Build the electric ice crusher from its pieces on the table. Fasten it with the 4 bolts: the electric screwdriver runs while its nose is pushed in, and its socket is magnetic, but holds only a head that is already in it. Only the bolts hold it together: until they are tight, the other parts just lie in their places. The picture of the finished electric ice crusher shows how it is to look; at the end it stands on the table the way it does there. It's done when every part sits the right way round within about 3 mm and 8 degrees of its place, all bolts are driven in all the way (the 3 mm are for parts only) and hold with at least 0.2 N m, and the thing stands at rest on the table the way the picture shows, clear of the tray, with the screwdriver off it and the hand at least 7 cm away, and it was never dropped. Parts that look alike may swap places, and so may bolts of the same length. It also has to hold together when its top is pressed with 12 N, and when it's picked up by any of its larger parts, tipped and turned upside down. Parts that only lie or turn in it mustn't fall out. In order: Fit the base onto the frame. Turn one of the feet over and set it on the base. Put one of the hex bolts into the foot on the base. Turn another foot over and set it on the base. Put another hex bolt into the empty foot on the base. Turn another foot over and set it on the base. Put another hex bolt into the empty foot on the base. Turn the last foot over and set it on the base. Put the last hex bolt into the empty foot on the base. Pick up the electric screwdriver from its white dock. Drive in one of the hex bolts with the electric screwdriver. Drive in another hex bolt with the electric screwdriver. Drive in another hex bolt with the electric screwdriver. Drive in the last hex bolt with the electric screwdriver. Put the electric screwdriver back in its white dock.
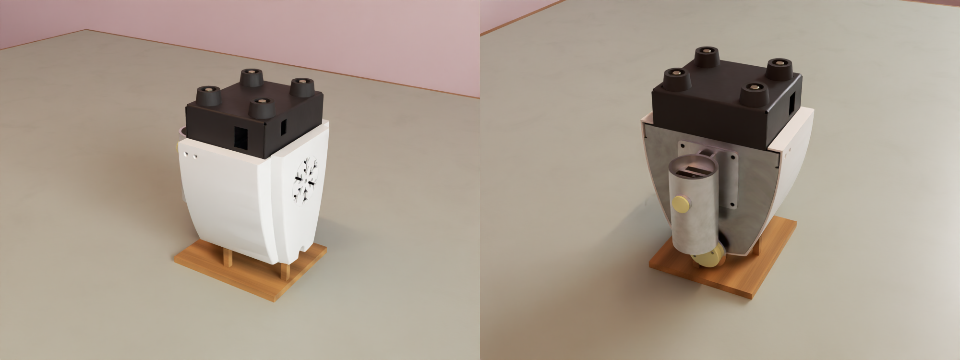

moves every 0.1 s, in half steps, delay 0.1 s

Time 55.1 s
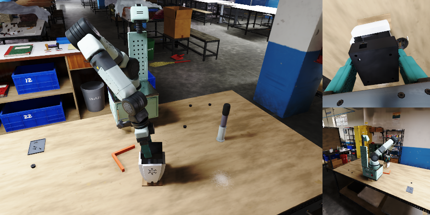C531 R489657424521598499498501600075e427547462

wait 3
R500500500
hold
Re525482507
R500500500
R500504500
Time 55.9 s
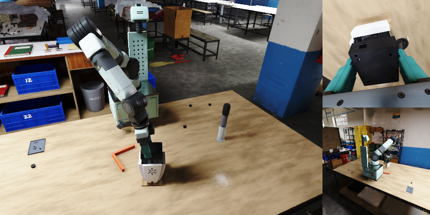C531 R489658424521598499498501600075e429546462

R500508500
R500510500
R501510498
R501512498
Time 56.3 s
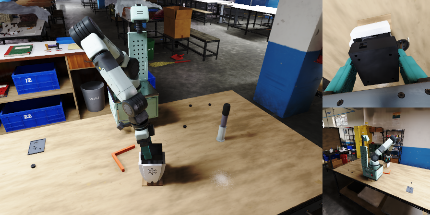C531 R489659424520598499498501600075e431546462

R500512500
R500512500
R500510500
R500510500
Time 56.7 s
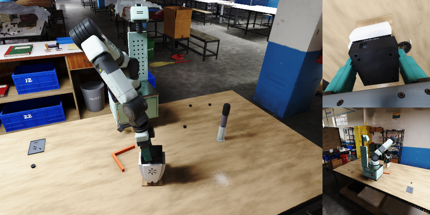C531 R489662423520598499498501600075e431547460

R500510500
hold
R500502500
R500502500
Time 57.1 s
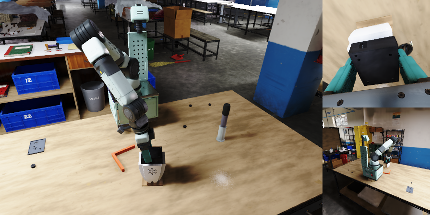C531 R489664423520598499498501600075e432548459

hold
R500500500
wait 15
R498498499
R499498498
R499500498
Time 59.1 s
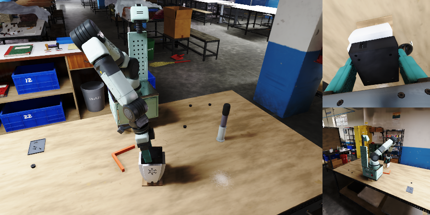C531 R489663423520598499498501600075e432548459

R499500502
hold
hold
hold
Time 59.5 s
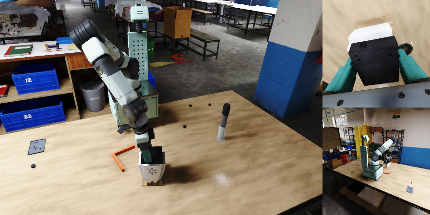C531 R489664423521598499498501600075e432548460

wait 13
R500502500
hold
hold
hold
hold
hold
hold
hold
hold
Re512494501
hold
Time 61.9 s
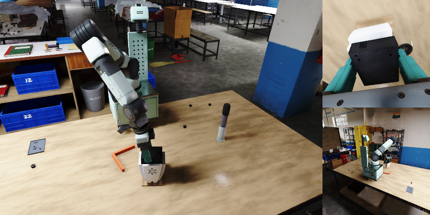C531 R489664424520598499498501600075e432548459

hold
hold
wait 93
R501502498
hold
